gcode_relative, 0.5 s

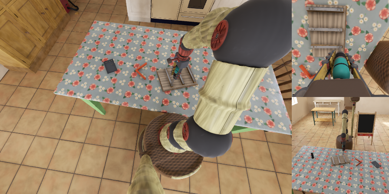R 419 -183 940, -2 1 -100, -100 3 2, 34. Base. Camera 33 170 1623, 38 -13 -91, -31 -95 0

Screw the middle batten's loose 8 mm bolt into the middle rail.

G91 G1 X-1.2 Y-5.9 Z14.9 A0.0 B0.0 C0.0 S0.0
